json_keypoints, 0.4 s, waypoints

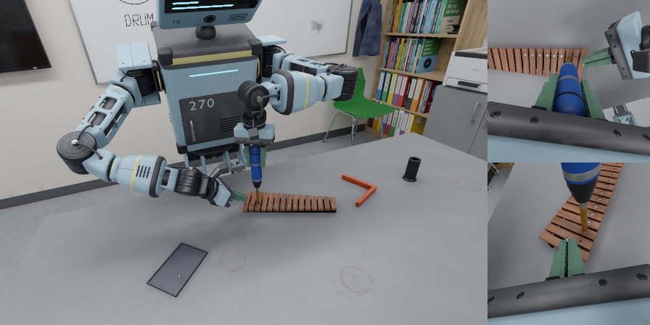R 383 -1 60, -14 80 -59, 98 17 0, 2. L 408 44 195, -1 0 -100, -57 -82 1, 34. Base. Camera 1058 -186 585, -84 25 -49, 32 95 -7
{"right": {"points": [399.6, -96.9, 130.5, 372.2, -3.0, 60.2, 393.7, 0.8, 60.2]}, "left": {"points": [409.1, 44.5, 314.7, 392.9, 22.4, 194.9, 423.3, 66.5, 194.6]}, "base": [0.0, 0.0, 0.000]}

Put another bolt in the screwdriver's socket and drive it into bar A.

{"right": {"points": [398.7, -88.3, 113.3, 372.1, 5.8, 43.0, 391.8, 9.2, 43.0]}, "left": {"points": [407.1, 44.2, 314.7, 395.2, 27.9, 194.8, 417.9, 60.7, 194.7]}, "base": [-0.1, 0.0, 0.000]}
